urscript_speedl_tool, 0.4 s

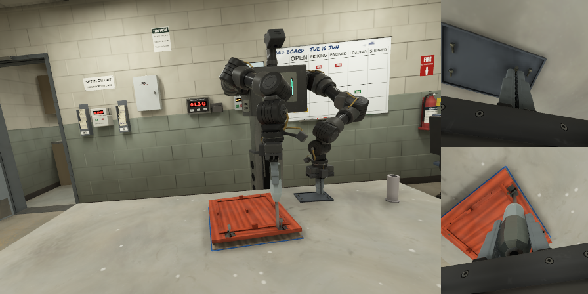R 156 221 631, 1 100 0, -27 0 -96, 34. L 432 402 922, 0 100 0, 100 0 6, 2. Base. Camera 428, -1 16 99, 100 9 0

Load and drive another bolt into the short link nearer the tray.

speedl(in_tool([0.000, 0.000, 0.000, 0.00, 0.00, 0.00]), a=5) # right
rq_move(199) # right
speedl(in_tool([-0.018, -0.035, -0.063, 0.23, -0.15, 0.85]), a=5) # left
rq_move(248) # left
set_base([0.000, 0.000, 0.000])
